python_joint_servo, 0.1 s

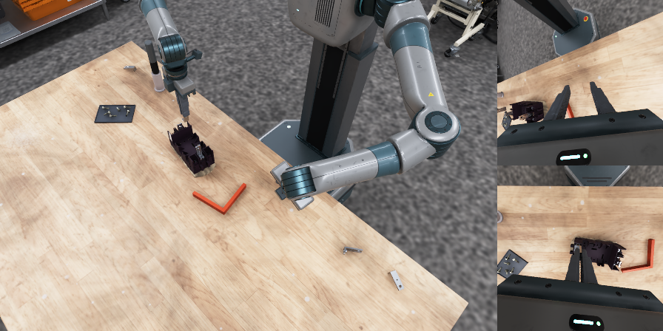R joints 82 32 -89 100 -98 87 -104, 607 -137 162, 0 0 -100, 14 99 0, 4. L joints 75 51 -86 82 111 -87 21, 576 311 140, -33 -36 -87, 6 91 -40, 50. Torso joints 744. Base. Camera 1073 666 1083, -41 -42 -81, -72 69 0
right.servo_j([1.424, 0.555, -1.562, 1.744, -1.712, 1.523, -1.811])
right.gripper.move(0.004)
left.servo_j([1.312, 0.886, -1.504, 1.432, 1.929, -1.526, 0.368])
left.gripper.move(0.050)
torso.move(0.744)
base.move(0.000, 0.000, 0.000)

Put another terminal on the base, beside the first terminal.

right.servo_j([1.411, 0.554, -1.568, 1.738, -1.727, 1.511, -1.815])
right.gripper.move(0.000)
left.servo_j([1.320, 1.001, -1.531, 1.528, 1.811, -1.481, 0.121])
torso.move(0.741)
